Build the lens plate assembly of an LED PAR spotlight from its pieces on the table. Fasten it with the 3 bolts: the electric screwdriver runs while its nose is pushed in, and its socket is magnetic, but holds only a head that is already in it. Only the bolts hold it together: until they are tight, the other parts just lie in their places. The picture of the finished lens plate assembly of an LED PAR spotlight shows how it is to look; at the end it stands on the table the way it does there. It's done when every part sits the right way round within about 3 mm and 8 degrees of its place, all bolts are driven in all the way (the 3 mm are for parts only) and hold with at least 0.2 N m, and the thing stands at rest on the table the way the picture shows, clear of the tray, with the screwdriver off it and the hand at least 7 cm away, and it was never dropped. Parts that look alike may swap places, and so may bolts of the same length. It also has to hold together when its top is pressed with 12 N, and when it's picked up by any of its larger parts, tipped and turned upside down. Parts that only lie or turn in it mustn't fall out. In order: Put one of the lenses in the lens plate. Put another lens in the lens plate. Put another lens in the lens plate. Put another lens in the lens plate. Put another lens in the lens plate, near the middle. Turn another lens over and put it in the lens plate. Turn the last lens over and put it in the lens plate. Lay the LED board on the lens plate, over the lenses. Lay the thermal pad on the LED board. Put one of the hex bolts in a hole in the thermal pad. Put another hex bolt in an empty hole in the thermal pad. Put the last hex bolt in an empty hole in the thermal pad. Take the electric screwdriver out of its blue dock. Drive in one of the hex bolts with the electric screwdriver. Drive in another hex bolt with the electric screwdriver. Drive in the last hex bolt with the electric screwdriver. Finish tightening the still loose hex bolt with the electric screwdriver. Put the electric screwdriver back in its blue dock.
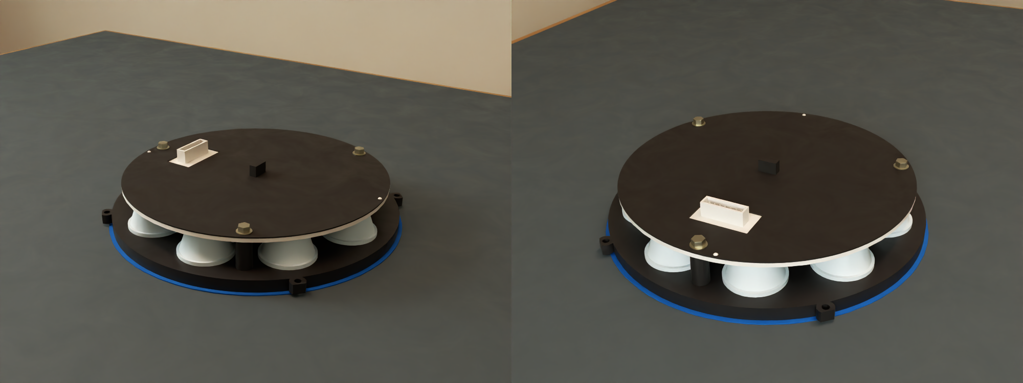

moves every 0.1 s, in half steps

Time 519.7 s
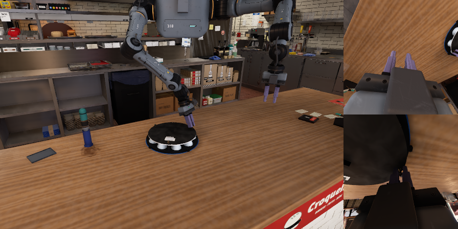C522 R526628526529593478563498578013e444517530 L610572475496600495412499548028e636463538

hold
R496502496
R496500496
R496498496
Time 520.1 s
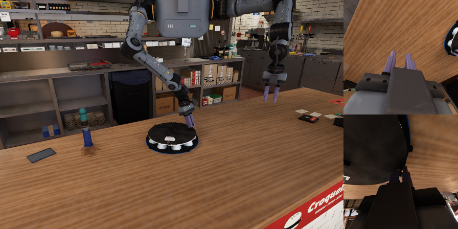C522 R526628526529593478563499578013e444517530 L610572475496600495412499548028e636464538

R496496496
R499494499
R501494501
R500494500501500501500
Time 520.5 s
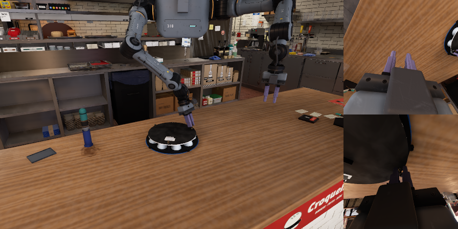C522 R525627526529593478563499578013e444516530 L610571475496600494412499548028e636463538

R500494500503500503500
R499496501503500503500
R499498501503500506500
R499498501505500507500
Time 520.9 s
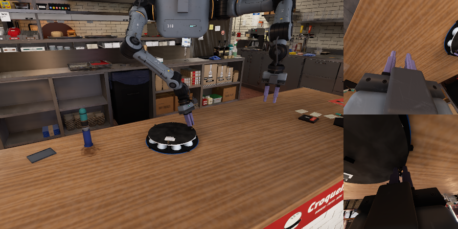C522 R525627526527594480563499578013e445516529 L610571475496600494412499548028e636463538

R499496501505500507500
R496496502505500507500
R497498503503500506500
R499498501503500506500
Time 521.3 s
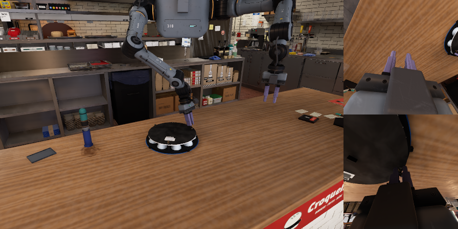C522 R524626526522596483563500578013e446515529 L610572475496600494412499548028e636463538

R499498501505500507500
R497496500505500507500
R496496502505502507500
R497498503503500506500
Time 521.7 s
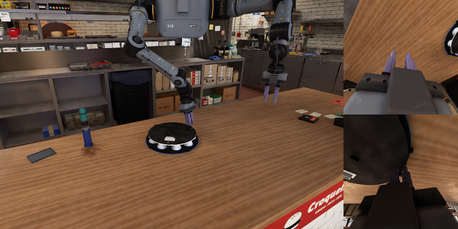C522 R523625527517598486563500577013e449515528 L610572475496600494412499548028e636463538

R499498504503500506500
R499498501505500507500
R499498501506500505500
hold
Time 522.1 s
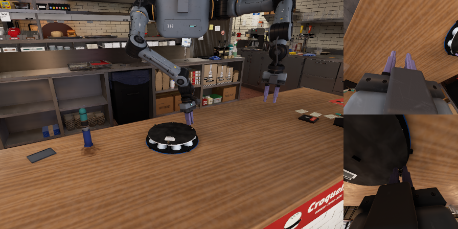C522 R523624527513599489563500578013e451515528 L610571475496600494412499548028e636463538

hold
hold
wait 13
R501500499
R504504496
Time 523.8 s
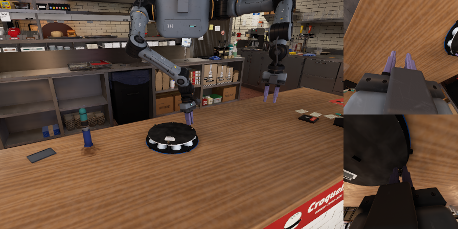C522 R523625527513599490563500578013e451515528 L610572475496600494412499548028e636463538

R508506494500500497500
R510508492
R508506494500500497500
R507506495500500497500
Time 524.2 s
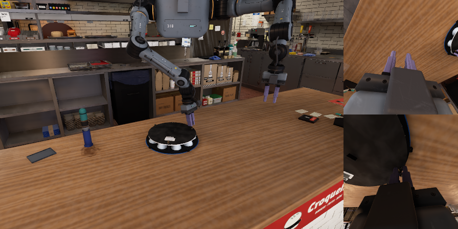C522 R525626526515598490563499578013e452515529 L610572475496600494412499548028e636463538

R504506498
hold
R500502500
hold
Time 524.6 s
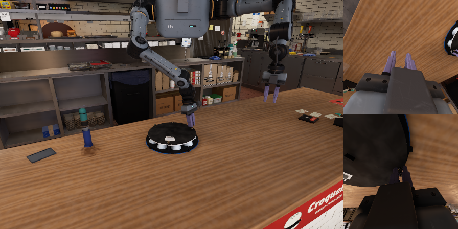C522 R526627525515598489563499577013e452516529 L610572475496600494412499548028e636463538

R500504500
hold
R500502500
R501502499
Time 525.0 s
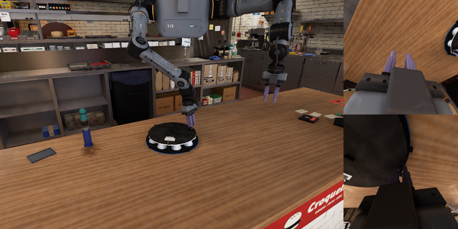C522 R526627526515598489563499577013e453516529 L610572475496600494412499548028e636463538

R501502499
R501502499
R500502497498500496500
R499502499495500493500
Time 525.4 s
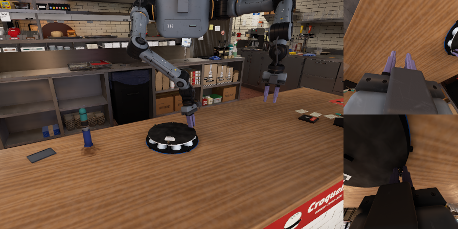C522 R526628525516598489563498577013e452516529 L610572475496600494412499548028e636463538

R497502500492500490500
R497504500491500492500
R497504500493500493500
R499504501493500493500
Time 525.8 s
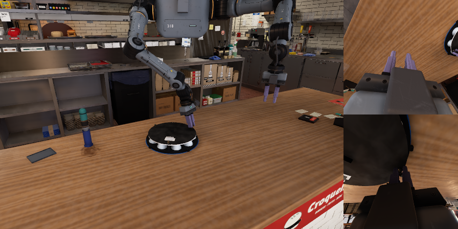C522 R526628525523596482563499578013e448517530 L610572475496600494412499548028e636463538

R497504503494500492500
R497506503495500493500
R497506503497500497500
R497506503497500497500
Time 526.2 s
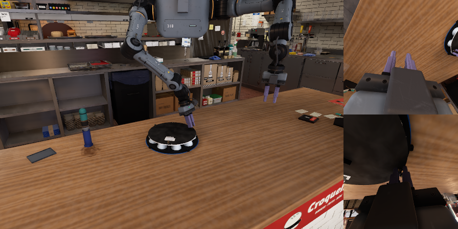C522 R526628525528593479563499578013e445517530 L610572475496600494412499548028e636463538

R496506502497500497500
hold
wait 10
R497504500
R497502500
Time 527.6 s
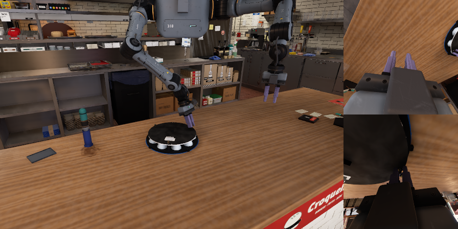C522 R526628526530593477563499578013e444517530 L610572475496600494412499548028e636463538

R499498499
R499496499
R500494500
R501494501
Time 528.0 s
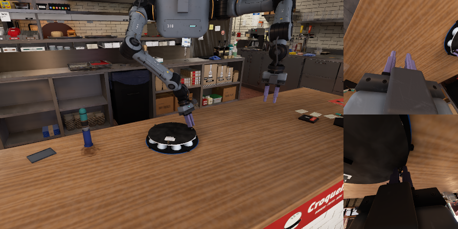C522 R525627526529593478563499578013e444517530 L610571475496600494412499548028e636463538

R500494500501500501500
R499494501503500503500
R499496501503500503500
R499498501503500506500
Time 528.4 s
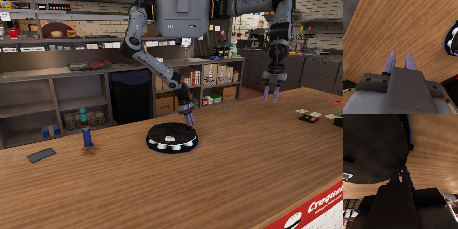C522 R525626526527594479563499578013e444516530 L610572475496600494412499548028e636463538

R499498501505500507500
R499496501505500507500
R497496500505500507500
R497498500505500507500
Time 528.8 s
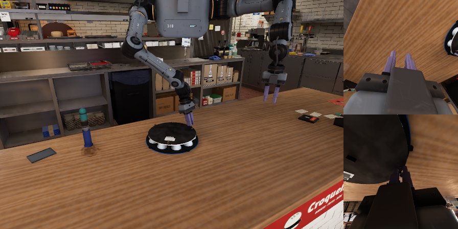C522 R524626526522596483563499578013e446516529 L610572475496600494412499548028e636463538

R497498503503500506500
R497498503503500506500
R497496503505500507500
R499496501505500507500
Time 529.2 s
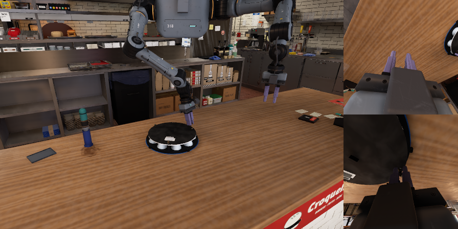C522 R524625527518597485563500578013e448515529 L610572475496600494412499548028e636463538

R499496501505500507500
R497498503505500507500
R497498503503500506500
R499498501503500506500
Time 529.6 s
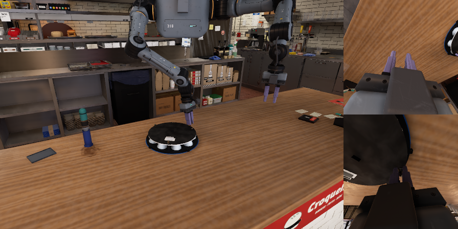C522 R523624527513598488563501578013e450515529 L610572475496600494412499548028e636463538

R497498500
R500498500501500501500
R499500501
hold
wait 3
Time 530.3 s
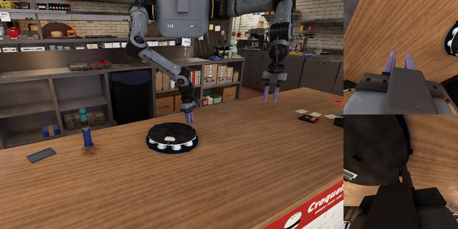C522 R523624527512599489563501578013e451515528 L610572475496600494412499548028e636463538

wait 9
R503502497
R505504494501500499500
R508506491503500497500
R507508490501500496500
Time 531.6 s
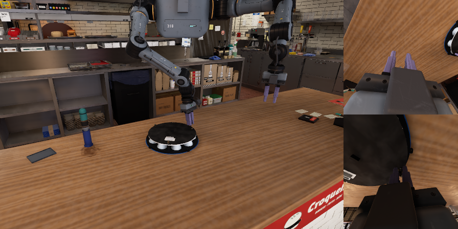C522 R524625526513599490563499578013e451515529 L610572475496600494412499548028e636463538

R507508493
R504508496
R503506497501500499500
hold
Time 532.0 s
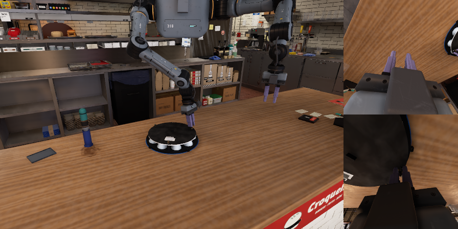C522 R525627525515598490563498578013e452516529 L610572475496600494412499548028e636463538

R500502500
R501504501
hold
R500502500
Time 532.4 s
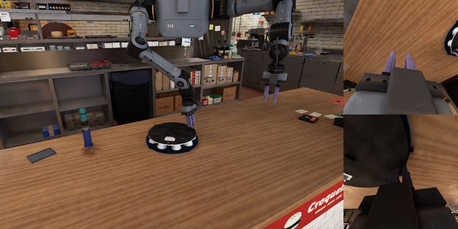C522 R525627525515598491563498578013e452516529 L610572475496600494412499548028e636463538

R499502499
R500502500
R501502499
R501502499499500499500
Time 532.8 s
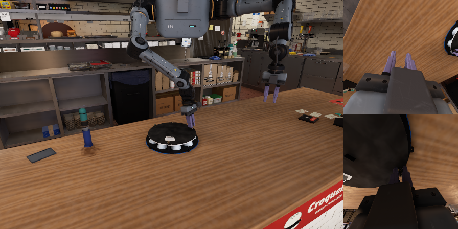C522 R525628525515598491563498578013e452516529 L610572475496600494412499548028e636463538

R501502499496500496500
R500502500494500495500
R500502500494500492500
R499502501492500490500
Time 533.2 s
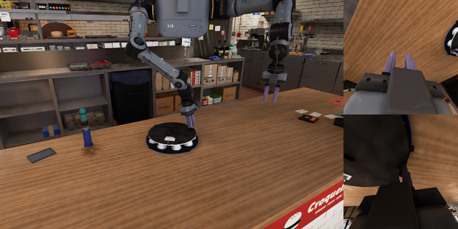C522 R525628525519597487563498578013e450517530 L610572475496600494412499548028e636463538

R499504501492502490500
R499504501494500492500
R499504501495500493500
R497506500494500495500
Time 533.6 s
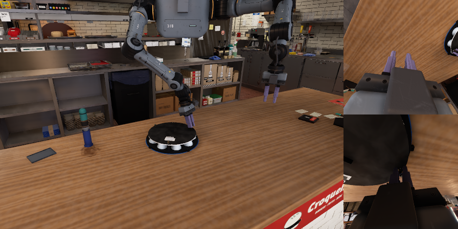C522 R525628525526595481563498578013e445517530 L610572475496600494412499548028e636463538

R497506500496500496500
R496506502497500497500
R496506502499500499500
hold
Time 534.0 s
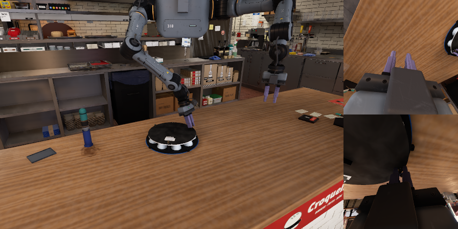C522 R525628525529593478563498578013e443517530 L610572475496600494412499548028e636463538

hold
hold
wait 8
R497504500
R499502501
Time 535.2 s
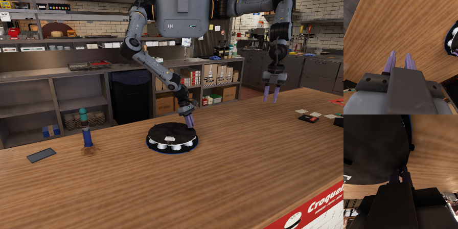C522 R525628525529593478563498578013e443517530 L610572475496600494412499548028e636463538

R499498501
R499496501500500500500
R500492500
R500492500
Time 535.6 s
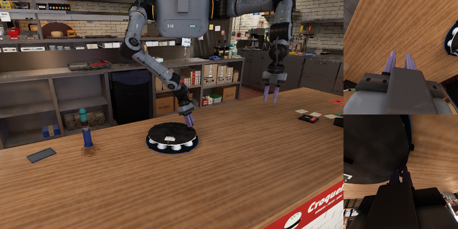C522 R525627525529593478563498578013e443517530 L610572475496600495412499548028e636463538

R500494500
R499496501503500503500
R499498501503500506500
R499498501503500506500
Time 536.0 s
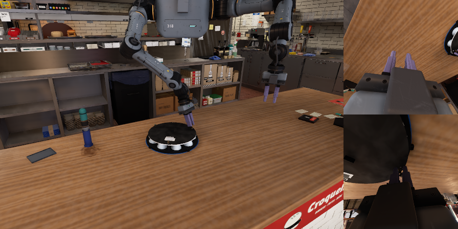C522 R525626525527594480563499578013e443516530 L610571475496600494412499548028e636463538

R499498504503500506500
R497498503505500507500
R499498501505500507500
R499498501505500507500
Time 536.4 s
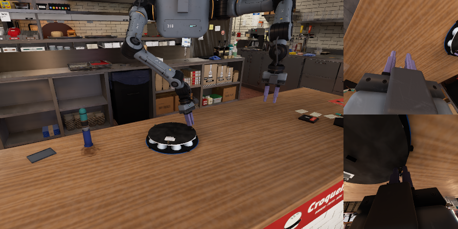C522 R524626526523596482563499578013e445516529 L610572475496600494412499548028e636463538

R497498503503500506500
R497496503503500506500
R499496501505500507500
R500498503505500507500
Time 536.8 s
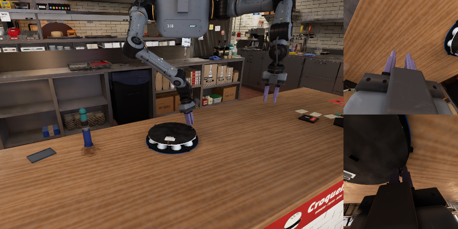C522 R524625527518597486563500578013e447516529 L610572475496600494412499548028e636463538

R499498504505500507500
R497498503503500506500
R497496500503500506500
R497496500505500507500
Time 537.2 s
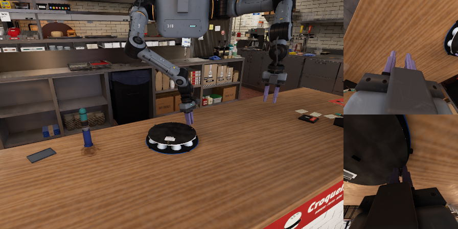C522 R523624527513598488563501578013e449516529 L610572475496600494412499548028e636463538

R499498501
hold
hold
hold
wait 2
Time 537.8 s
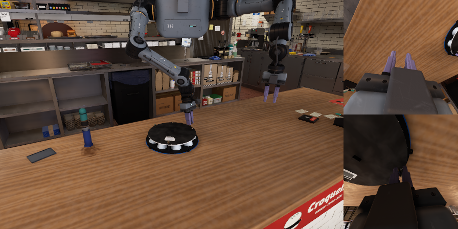C522 R523624527512599489563501578013e451516529 L610572475496600494412499548028e636463538

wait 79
R500494500
R500486500
R500488500
hold
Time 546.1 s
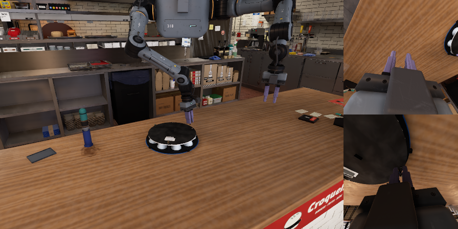C522 R523622527512599489563501578013e450515528 L610572475496600494412499548028e636463538

hold
hold
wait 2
B499504508
B496511524
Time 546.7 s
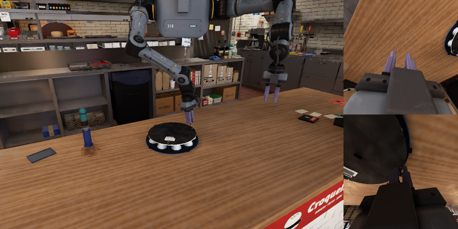C522 R524622527512599489562501578013e451515528 L611572476496600494412499547028e637463539

B492518541
B489524554
B487526560
B488525557
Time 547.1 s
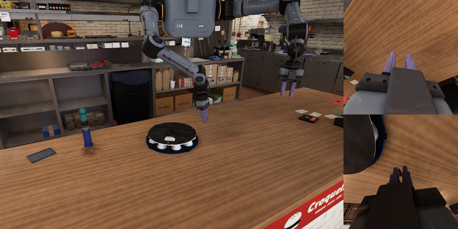C522 R549622536514599492548501588013e473515524 L644571500497600494405499531028e656463562

B491521546
B494513530
B497505512
hold
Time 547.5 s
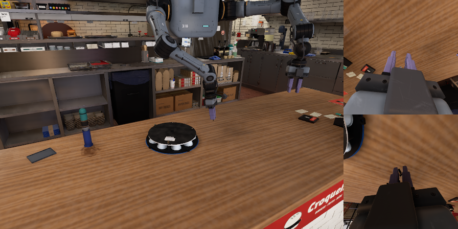C522 R559622541514599493541501591013e489515523 L656572513497600494403499524028e666463580

hold
hold
hold
hold
hold
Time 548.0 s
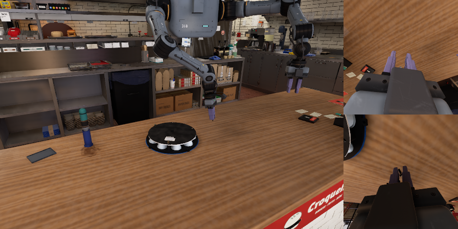C522 R559622541515599493541501591013e488515523 L656572512497600494403499524028e665463579

hold
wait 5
R500498500500502500500
R497488497500508500500
R493478496499516499500
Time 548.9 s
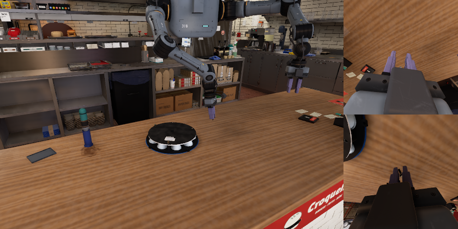C522 R559620541514599492545501589013e487515523 L656572512497600494403499524028e665463579

R491468495499526499500
R491462492500532497500
R490460491500536497500
R488458492497536497500
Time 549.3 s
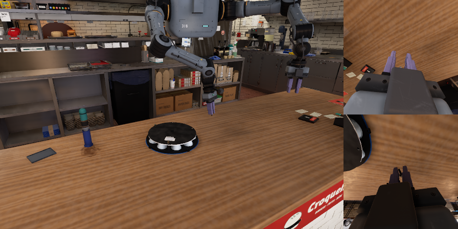C522 R556612539514598488566500575013e482514522 L656572512497600494403499524028e665463579

R488456492497536497500
R488456489499536499500
R488460486499536499500
R490464491499536499500
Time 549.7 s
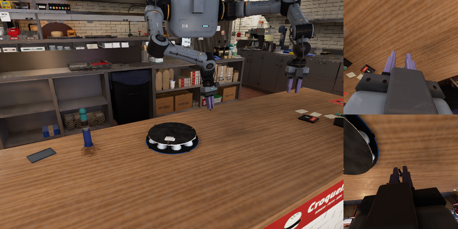C522 R554603537512598483584499555013e479514521 L656572512497600494403499524028e665463579

R490468493500536497500
R488470492500536497500e507486493
R487474491499536499500e516474485
R487476491499536499500e519470485
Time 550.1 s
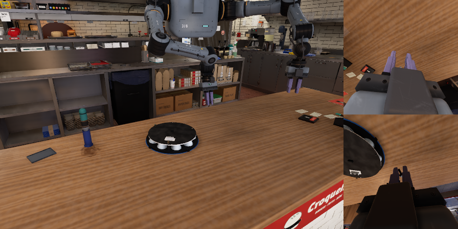C522 R551596535509597479595498530013e480511520 L656572512497600494403499524028e665463579

R487478494499536499500e519470485
R487480494499536499500e521470486
R487484494499538499500e519470488
R487486494500538497500e518470489
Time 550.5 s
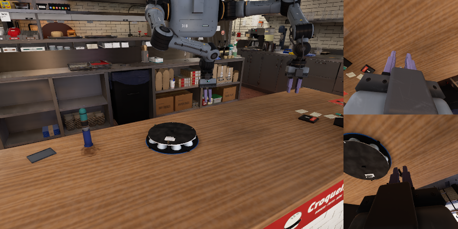C522 R549592534505597476600496502013e485505517 L656571512497600494403499524028e665463579

R487490494498536496500e518472489
R484494494499536499500e519472491
R486496495499536499500e520472493
R487498494499536499500e517474494
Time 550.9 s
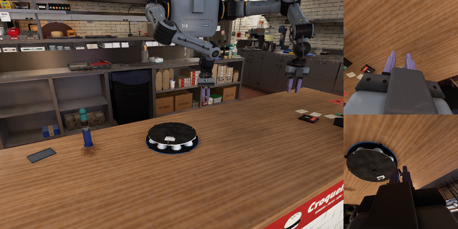C522 R546591533500597474597493475013e488498515 L656571512497600494403499524028e665463579

R485500492500536497500e514476494
R485502492500536497500e514476494
R485506492499536499500e517478496
R487508494497536497500e517482499
